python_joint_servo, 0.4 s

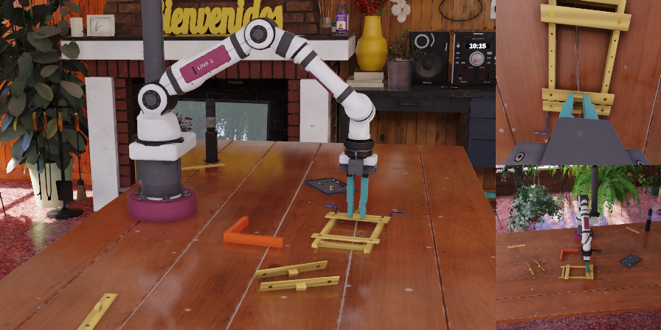R joints 3 54 79 -15 55 80, 483 -23 30, -1 0 -100, -99 12 1, 17. Camera 556 -1611 514, -20 95 -23, 98 20 -1
arm.servo_j([0.044, 0.944, 1.378, -0.264, 0.965, 1.398])
arm.gripper.move(0.017)

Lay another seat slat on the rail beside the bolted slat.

arm.servo_j([0.044, 0.948, 1.378, -0.263, 0.960, 1.399])
arm.gripper.move(0.013)
